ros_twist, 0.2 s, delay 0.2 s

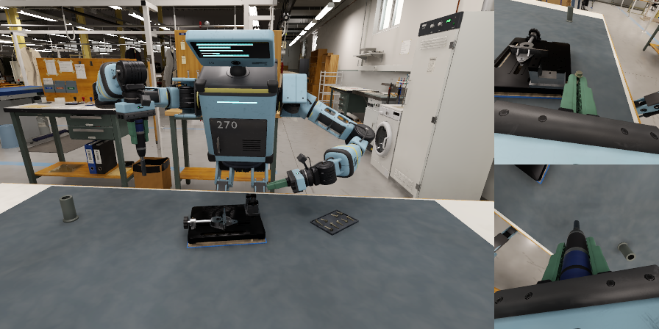R 494 -288 1049, 0 0 -100, 86 -51 0, 31. L 419 150 863, 8 -96 -26, -100 -6 -7, 4. Base. Camera 1337 122 1271, -94 -6 -33, -7 100 1

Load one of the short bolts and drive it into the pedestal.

right_twist: {linear: {x: -0.038, y: 0.224, z: 0.009}, angular: {x: 0.00, y: 0.00, z: 0.00}}
right_gripper: {position: 0.000}
left_twist: {linear: {x: -0.001, y: -0.010, z: 0.000}, angular: {x: -0.04, y: 0.01, z: 0.02}}
left_gripper: {position: 0.000}
cmd_vel: {linear: {x: 0.000, y: 0.000}, angular: {z: 0.00}}
